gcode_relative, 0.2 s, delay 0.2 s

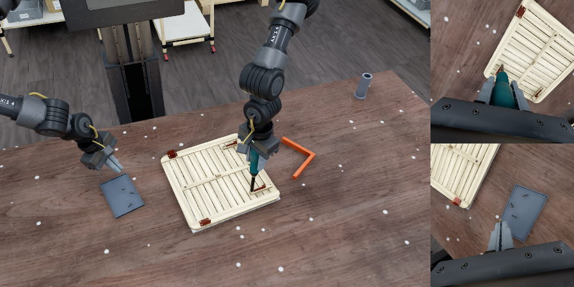R 407 -138 92, 7 37 -93, 75 -63 -19, 2. L 582 248 178, 0 0 -100, -92 -39 0, 34. Base. Camera 1189 -86 1007, -63 22 -74, 32 95 1

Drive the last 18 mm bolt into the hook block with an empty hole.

T1 G91 G1 X3.7 Y23.3 Z10.4 A10.8 B-7.6 C2.7 S2.8
T2 G91 G1 X0.0 Y0.0 Z0.0 A0.0 B0.0 C0.0 S0.4
